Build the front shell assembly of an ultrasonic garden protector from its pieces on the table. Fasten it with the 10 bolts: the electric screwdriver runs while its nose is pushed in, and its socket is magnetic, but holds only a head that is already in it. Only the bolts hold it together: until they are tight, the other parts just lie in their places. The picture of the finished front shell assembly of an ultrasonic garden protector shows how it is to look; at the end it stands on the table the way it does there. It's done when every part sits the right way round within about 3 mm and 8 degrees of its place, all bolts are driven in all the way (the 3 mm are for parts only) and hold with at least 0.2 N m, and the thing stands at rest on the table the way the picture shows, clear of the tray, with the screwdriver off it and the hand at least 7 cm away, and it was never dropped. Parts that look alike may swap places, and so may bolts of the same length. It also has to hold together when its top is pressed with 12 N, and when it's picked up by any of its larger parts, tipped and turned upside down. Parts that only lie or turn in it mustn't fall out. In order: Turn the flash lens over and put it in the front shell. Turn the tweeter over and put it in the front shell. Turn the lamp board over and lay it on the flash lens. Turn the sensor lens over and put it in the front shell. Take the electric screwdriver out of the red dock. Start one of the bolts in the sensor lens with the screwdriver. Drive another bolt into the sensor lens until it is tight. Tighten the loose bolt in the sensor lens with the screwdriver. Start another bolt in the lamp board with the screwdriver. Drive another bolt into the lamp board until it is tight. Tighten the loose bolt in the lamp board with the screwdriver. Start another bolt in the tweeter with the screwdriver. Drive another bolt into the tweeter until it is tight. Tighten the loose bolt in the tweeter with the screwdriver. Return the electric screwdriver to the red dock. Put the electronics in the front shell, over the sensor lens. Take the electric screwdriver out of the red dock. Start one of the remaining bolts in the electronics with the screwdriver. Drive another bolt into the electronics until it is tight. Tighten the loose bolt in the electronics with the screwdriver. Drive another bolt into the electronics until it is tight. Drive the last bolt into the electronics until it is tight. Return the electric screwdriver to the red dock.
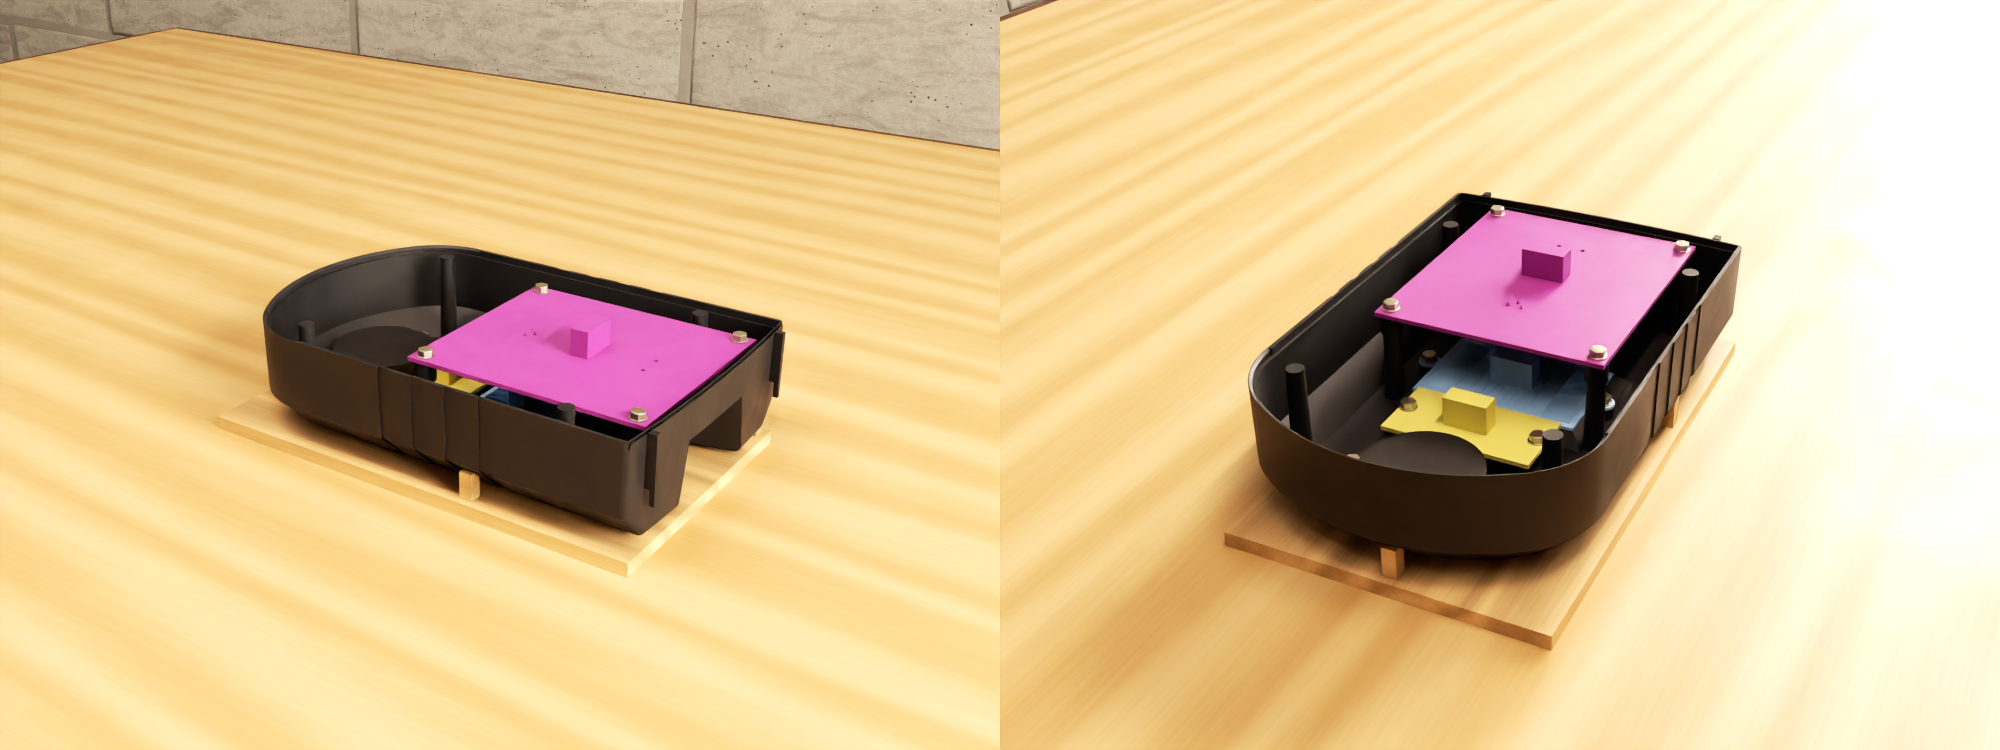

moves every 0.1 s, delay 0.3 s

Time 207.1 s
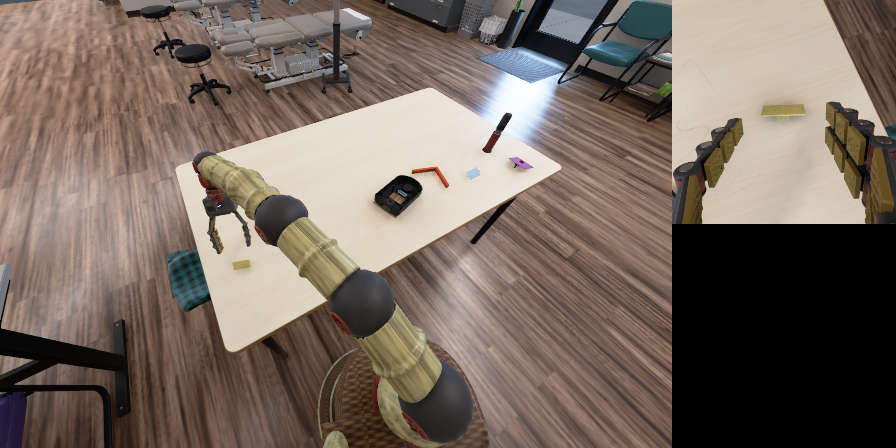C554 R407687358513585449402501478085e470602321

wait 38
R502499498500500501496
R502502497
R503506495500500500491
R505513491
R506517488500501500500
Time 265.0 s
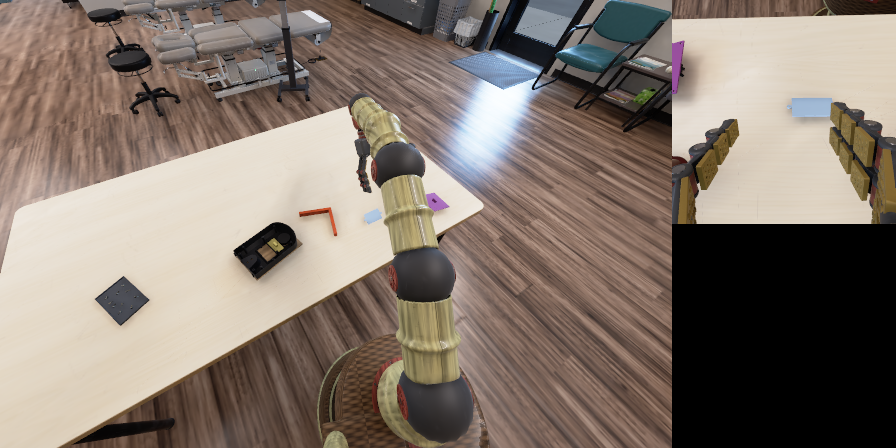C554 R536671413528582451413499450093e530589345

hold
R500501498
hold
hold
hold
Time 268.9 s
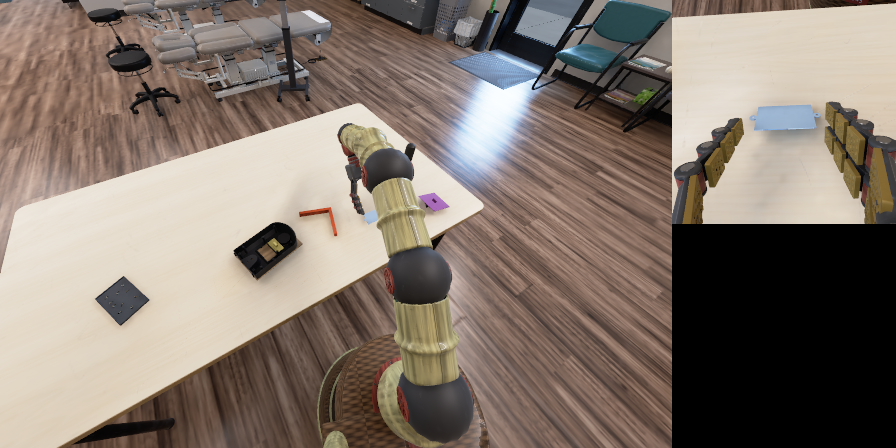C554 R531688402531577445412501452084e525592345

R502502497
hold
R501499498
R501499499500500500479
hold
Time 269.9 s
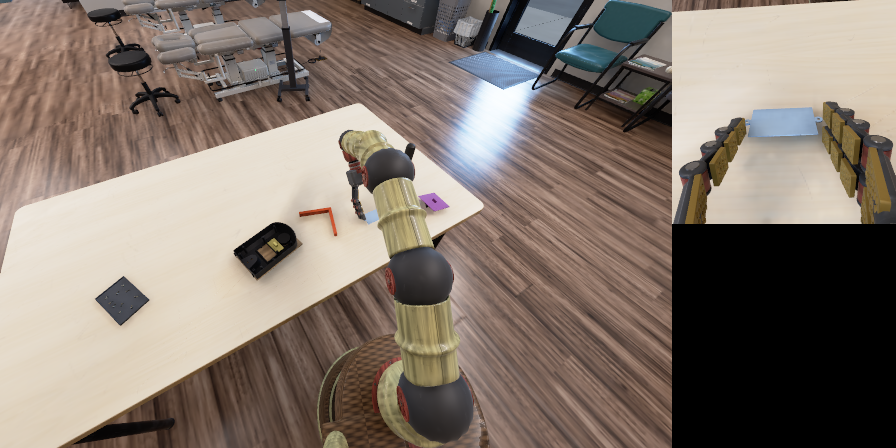C554 R532692399531577445412501452074e525592345

hold
R501498499500500500493
R501498499500500500504
hold
hold
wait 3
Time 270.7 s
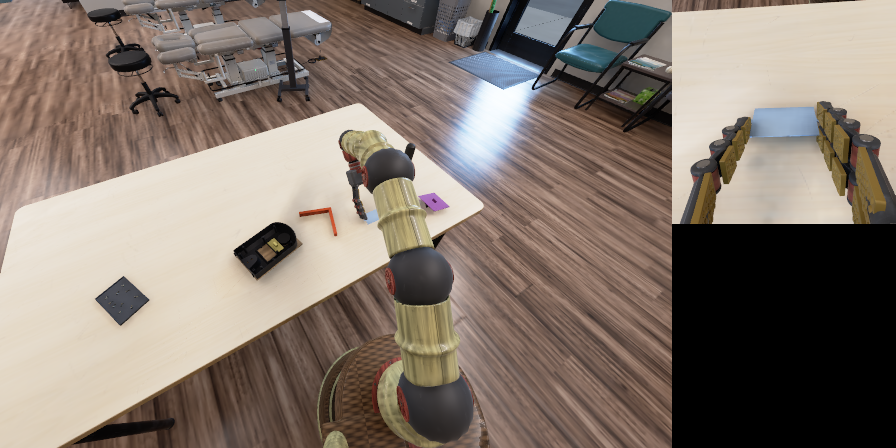C554 R532692399531577445412501452067e525592345

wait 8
R501497499
R501495499501500501500
R502490498502499503500
R502485497504499505500
R503480497508498511500
R504477497512497516500
R505476496516495522500
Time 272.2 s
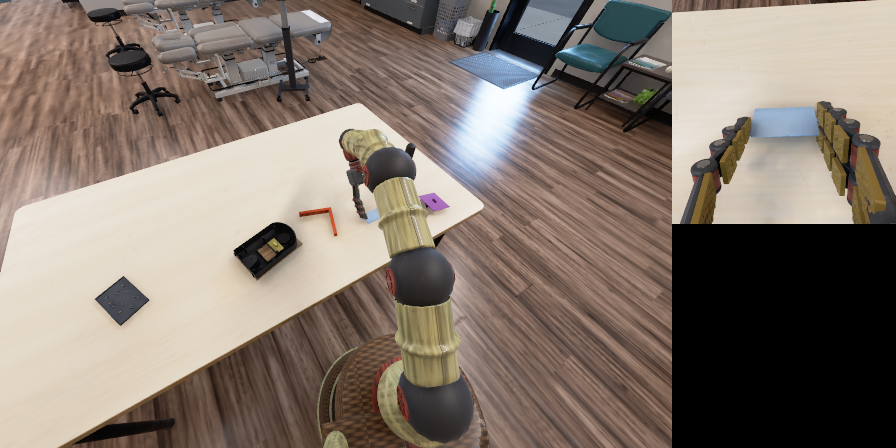C554 R532691399530578446412500452067e526590344

R506476495519494525500
R506480495521494526500
R506484495521494526500
R506491495522493525500
R505496496523493525500
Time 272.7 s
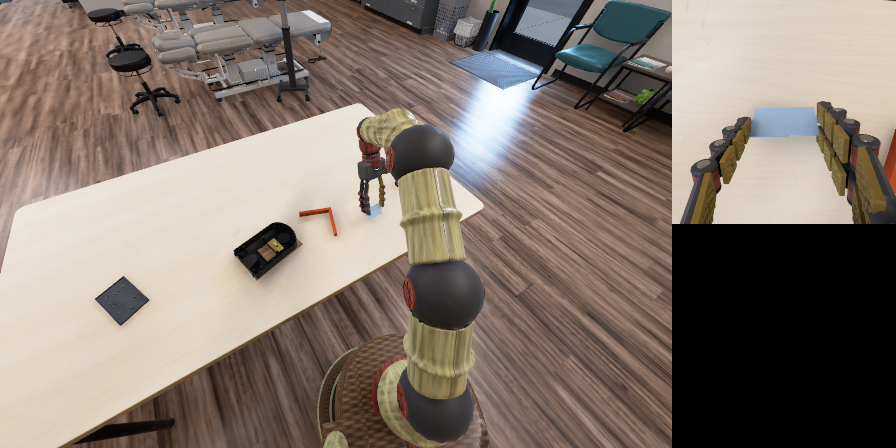C554 R533681398508594466418487444067e535567329

R505501495524493524500
R505504495525493523500
R506509495525494522500
R506513495526495522500
R506517495525495520500
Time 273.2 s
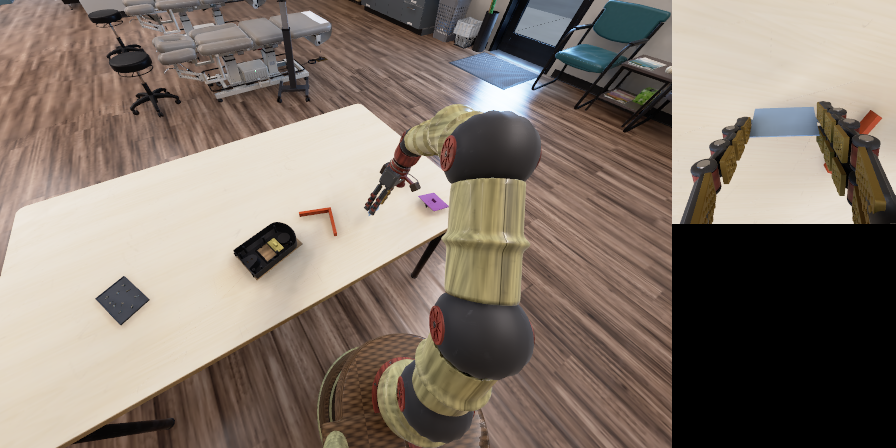C554 R534677397468595502434479428067e548552309

R506519495524496518500
R504518497520497514500
R503516498515498510500
R501511499508499506500
R499506498
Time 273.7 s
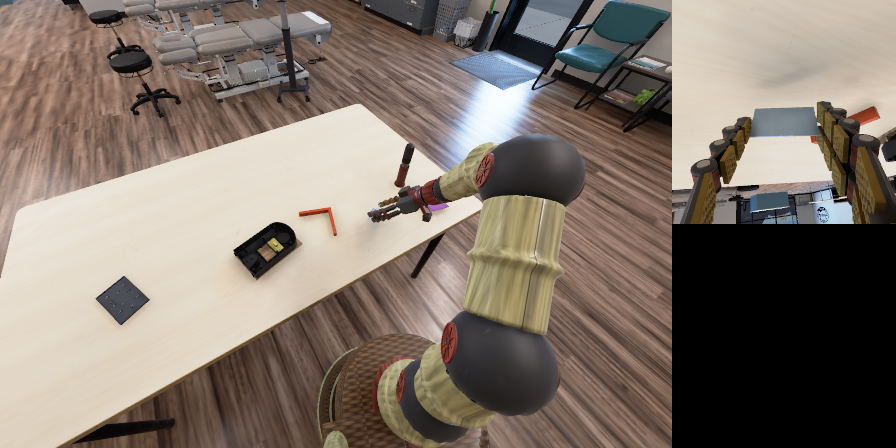C554 R536684395437570533447492416067e559557304

R499502498
hold
hold
hold
R499499499501500500500
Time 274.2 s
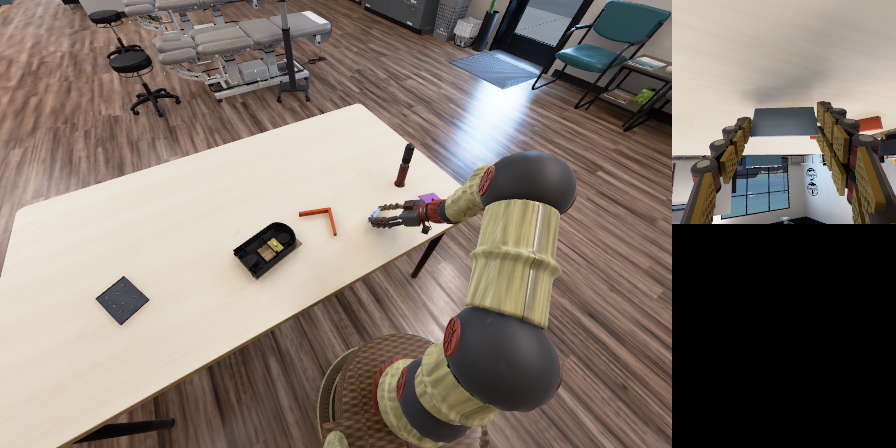C554 R537690394430558541449498414067e564565307

hold
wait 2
R500499500
R500501500
R500502499
R499502499
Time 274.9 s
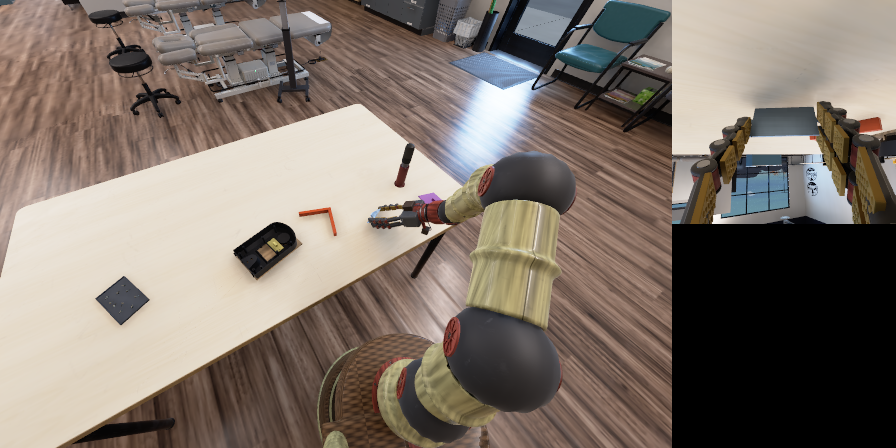C554 R537690394430558541449499414067e564565307

R500498499
hold
hold
hold
R499498499
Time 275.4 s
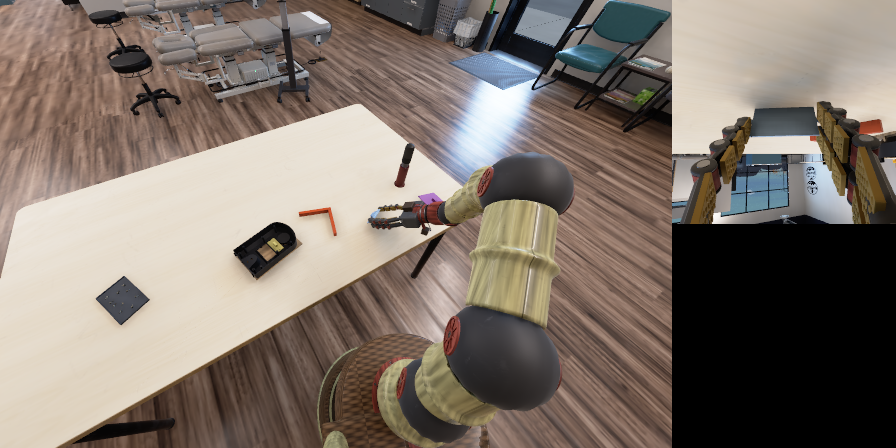C554 R537691395429557542449499414067e564565307

hold
R499498499500500500532
hold
hold
hold
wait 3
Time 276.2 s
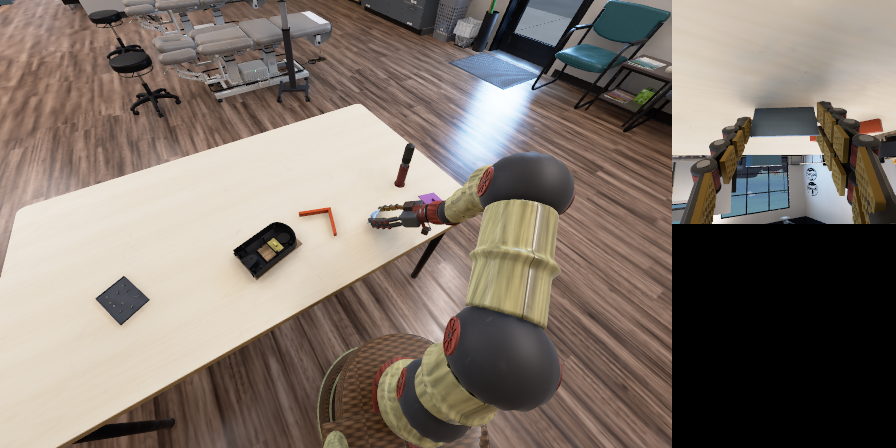C554 R537691394430558541449499414069e564565307

hold
hold
hold
hold
R500498499
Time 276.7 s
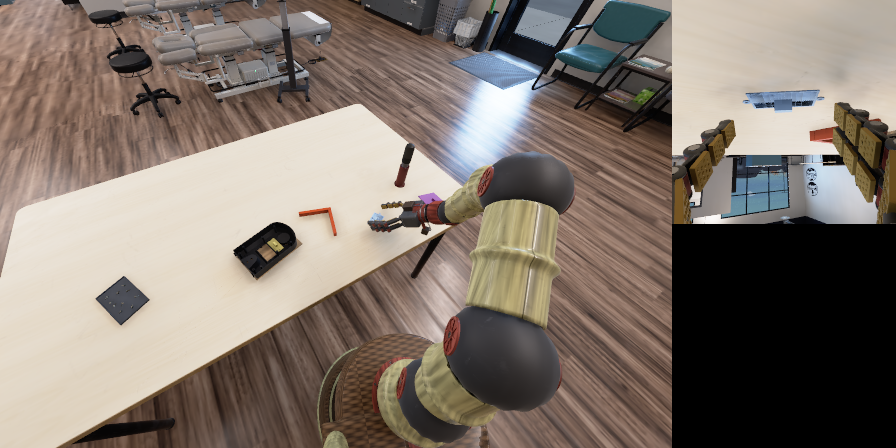C554 R537691394430558541449499414099e564565307

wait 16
R499498499500500500503
R499495499501499498500
R499493499502497495493
R499489500503494491500
R499489499505491488487
R499488500506488484500
R498491499506486482481
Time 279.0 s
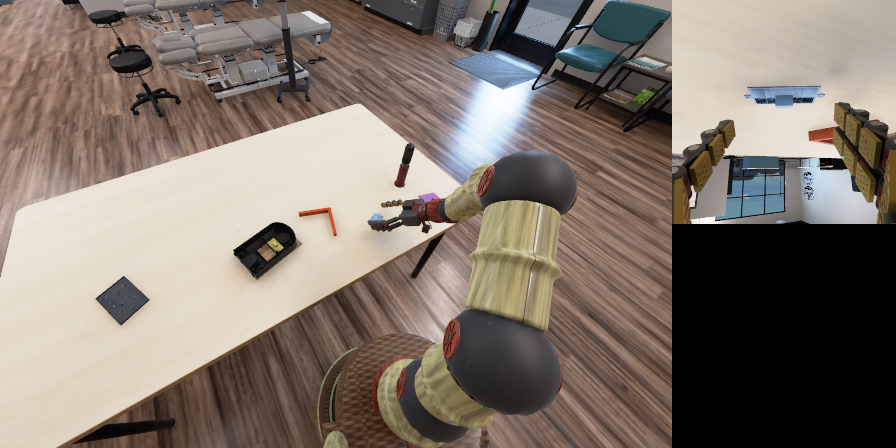C554 R537689394431560540451502413099e563564306

R498492500506484480500
R499494500506483481480
R499495500506483481500
R499496500505482482493
R499497500504481482500
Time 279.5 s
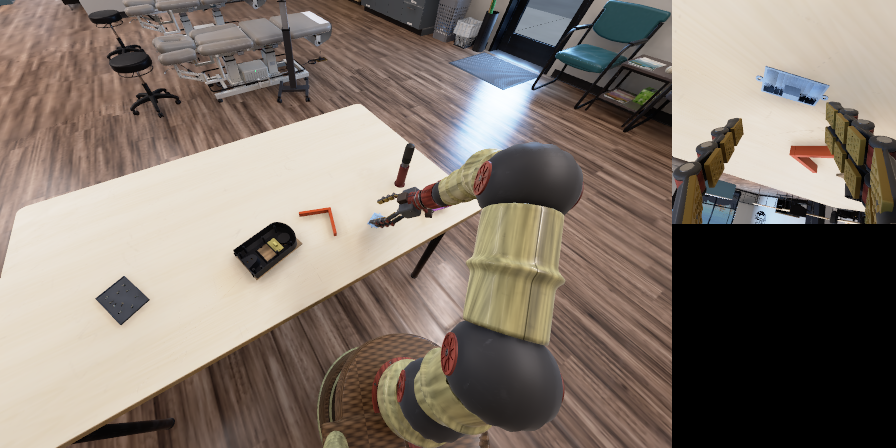C554 R537685395442575533477523406080e557557302

R499498500503481482494
R498498500502481483500
R499497500501480484493
R499498499500479484500
R499498499500479484500
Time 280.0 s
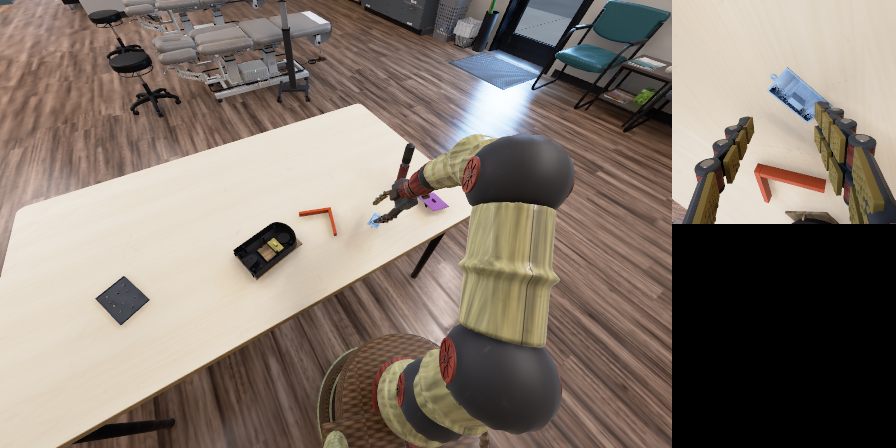C554 R537685395457587523513532406063e552554301

R499498499499479485497
R499498500498479486496
R499499500497478486500
R499498499496478487500
R500497499496480488500
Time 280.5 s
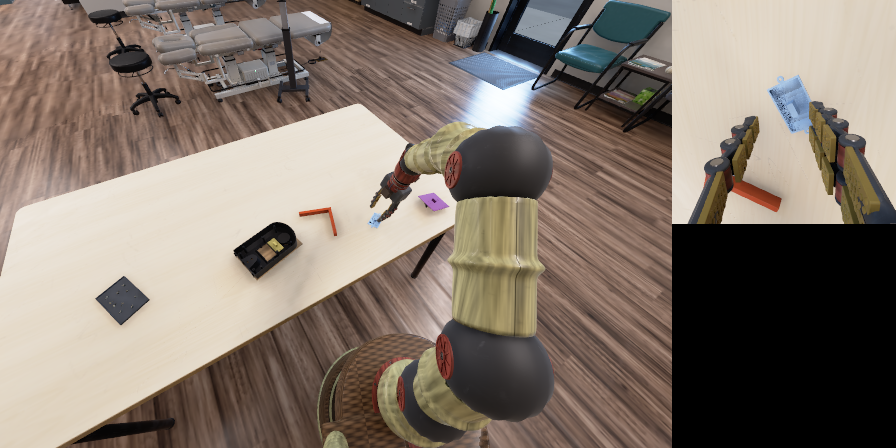C554 R537684395478597511557521420052e546553303

R500498499496483490500
R500498500497488493500
R500499499498492496500
hold
hold
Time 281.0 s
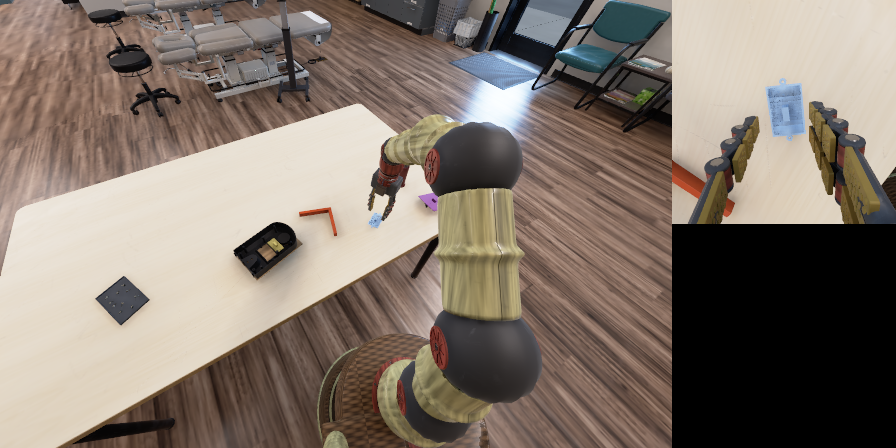C554 R537684395497600500583502444052e541554307

R500498499500500500500
hold
hold
hold
hold
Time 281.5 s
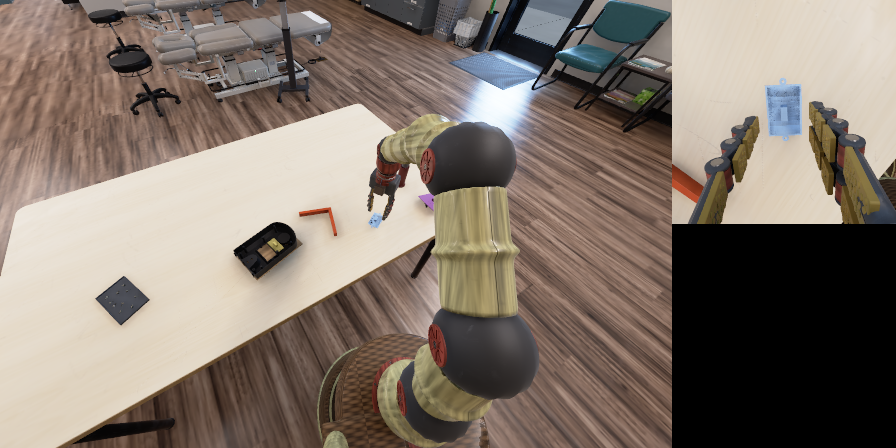C554 R537684395500600498586499448052e540555308

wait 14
R500499499500500500496
R500500499
R500503499500500500486
R500507498
R500510498499500499474
R500511498
R500511498499500500480
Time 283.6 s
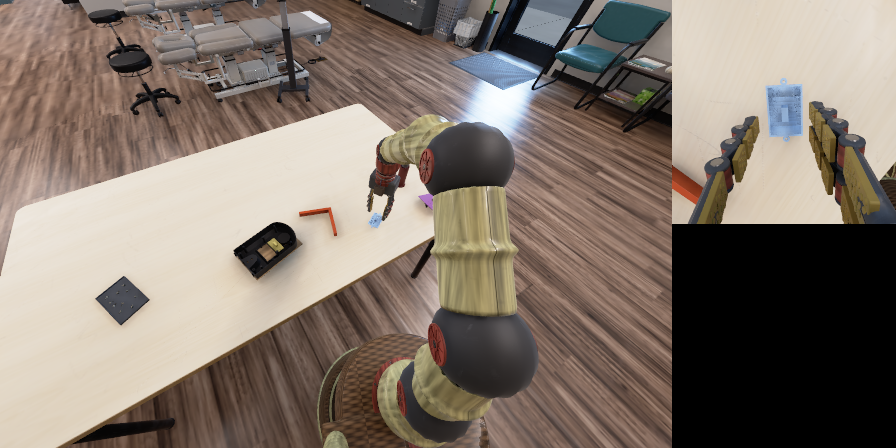C554 R537685395500600498586499448052e540555309

R501511498
R501510498
R501509499
R500507499
R500504499
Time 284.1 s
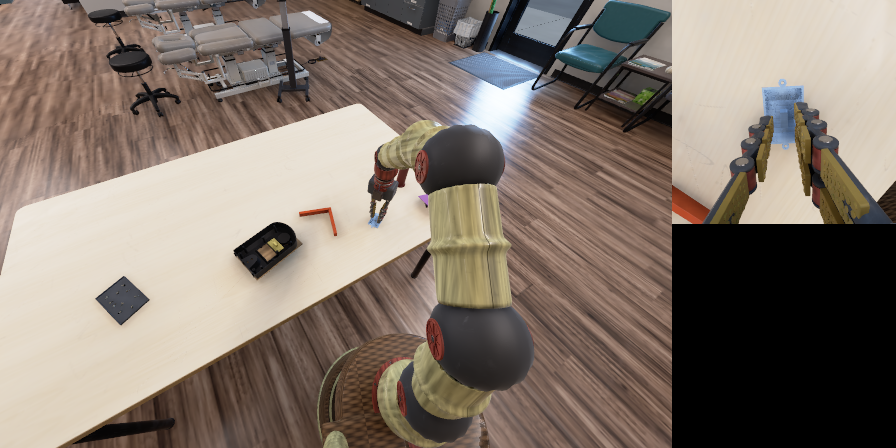C554 R537691394500600497586498448021e539558311

R500501499
R501499499
R501499499500500499485
hold
hold
hold
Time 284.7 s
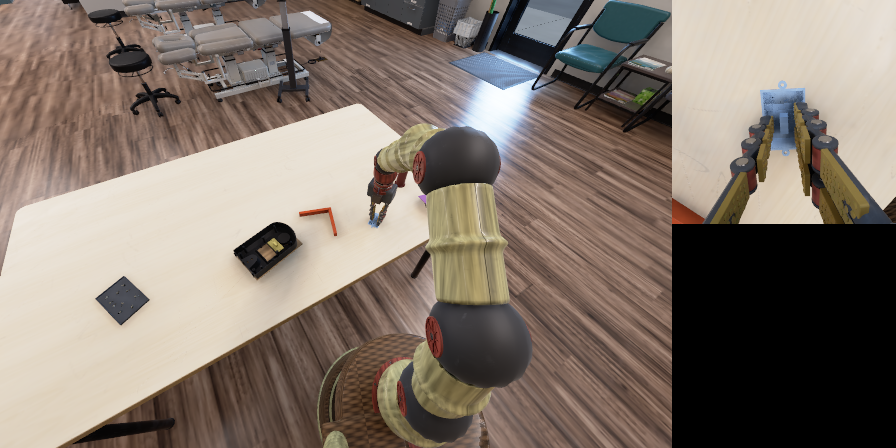C554 R537695394500600497586498448021e539559313

hold
hold
hold
R500498499500500501497
hold
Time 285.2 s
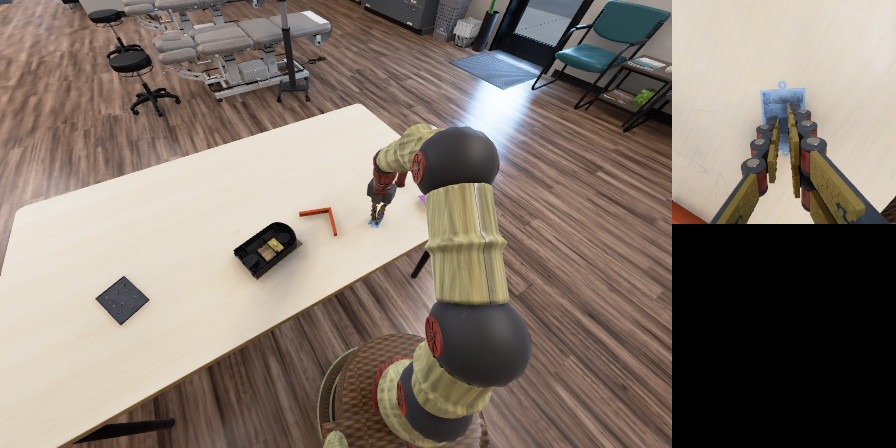C554 R537695394501600497586497448007e539559313

hold
R501499500
hold
hold
hold
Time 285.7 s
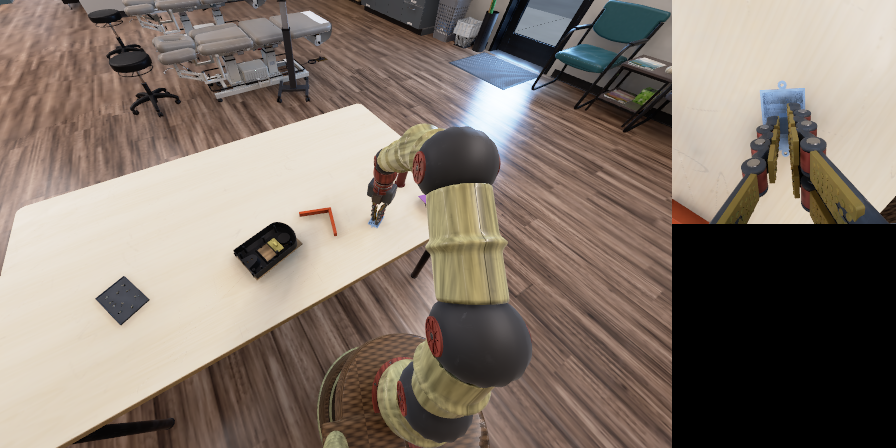C554 R537695394500600496586498448007e539559313

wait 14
R500498499
R500496499
R500493499
R495488497500502500500
R489484494500506500500
R477480490500512499500
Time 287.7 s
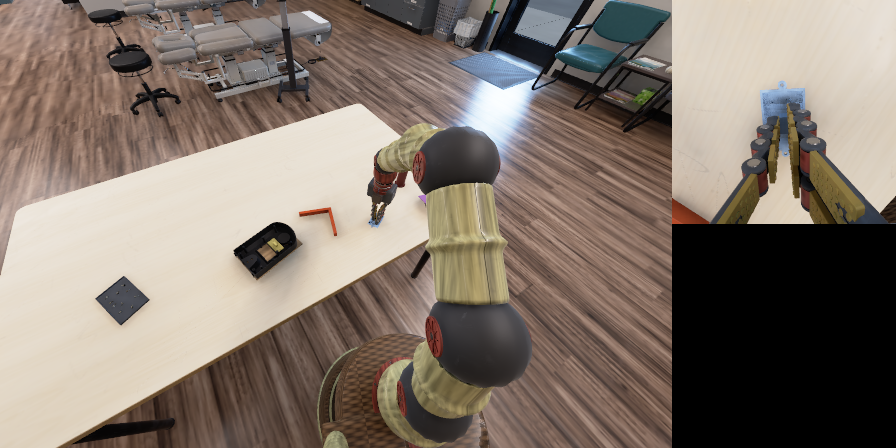C554 R537694394500600496586498448007e539559313

R468479486500517499500
R459479484500520500500
R455480482501523500500
R453481481500524500500
R453483480500524501500
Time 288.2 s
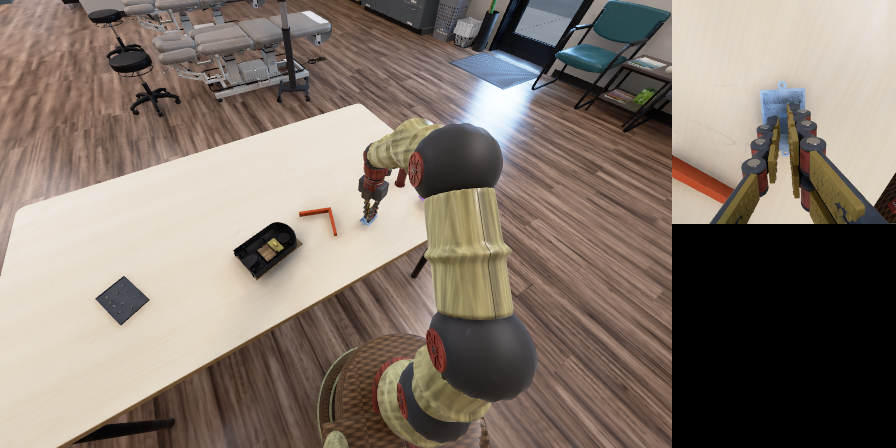C554 R526686390501600497575497434007e536555308

R453485481500524501500
R453486481500525501500
R452488482500525501500
R452489482500525501500
R450491481500526501500
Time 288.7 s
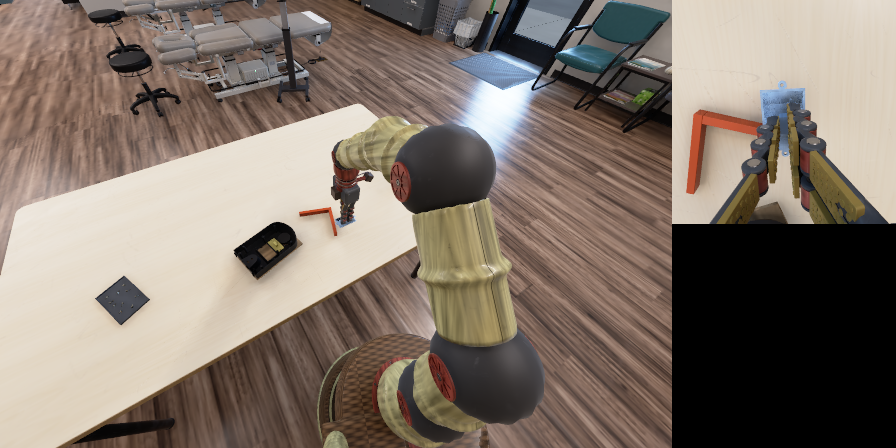C554 R502678381500600499541499409007e527549299

R448492480500527501500
R447496479500527501500
R446498479500527501500
R447501479500528501500
R447503479500528501500
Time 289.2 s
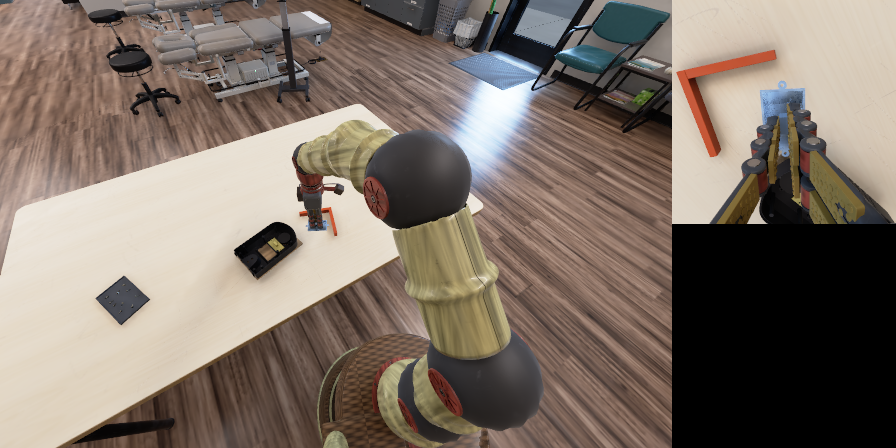C554 R477674372499600500497500400007e519548294

R449506479500527501500
R450506480500526502500
R455506482500523502500
R461505485500520501500
R473504488500515501500
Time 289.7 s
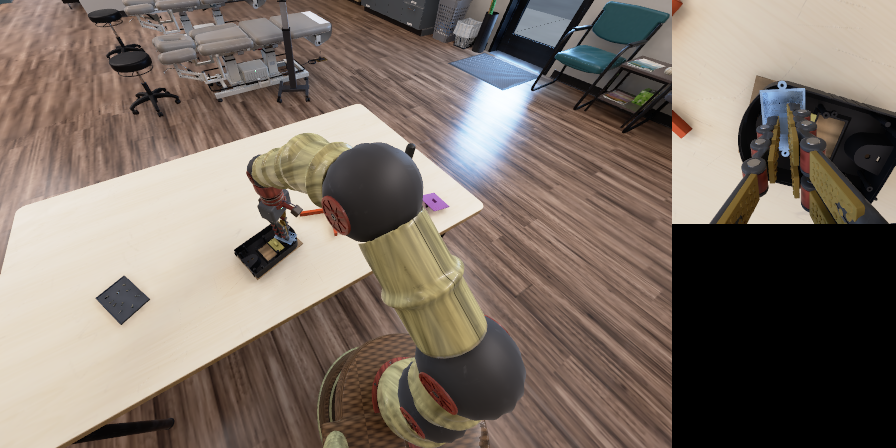C554 R450676362500600501451501413007e507550292

R483502492500510501500
R493500496
hold
R501499500500500501500
hold
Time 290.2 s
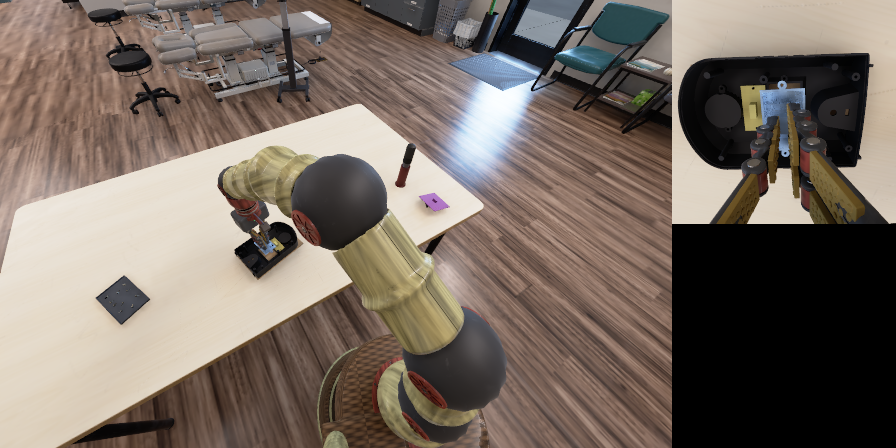C554 R434679356499600502429501430007e499554292

hold
hold
R501498499
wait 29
R501500499
R501503499
R501507498
R501510498
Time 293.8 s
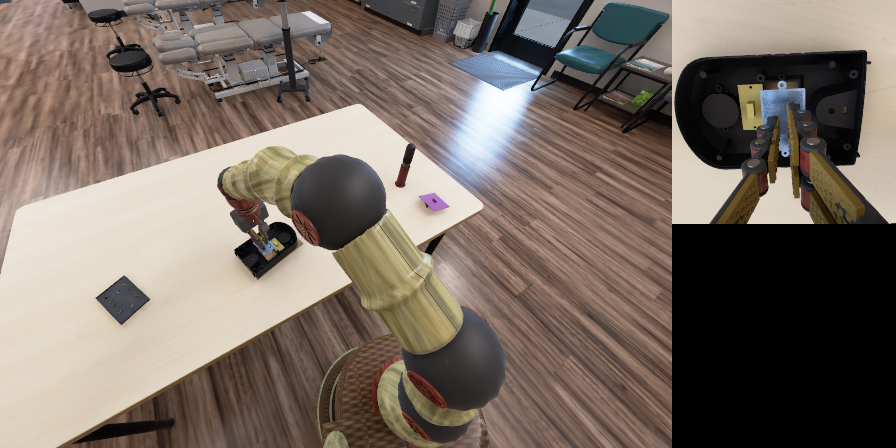C554 R434679356498600502429500430007e498554292

R501513498
R501514499
R501513500500500500500
R501511500
R501508499
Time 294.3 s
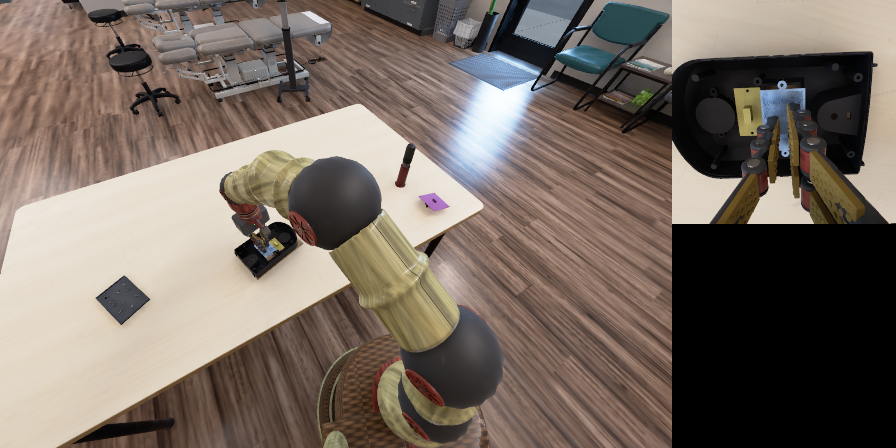C554 R434683356499600501429500430007e497556293

R502505499
hold
hold
hold
hold
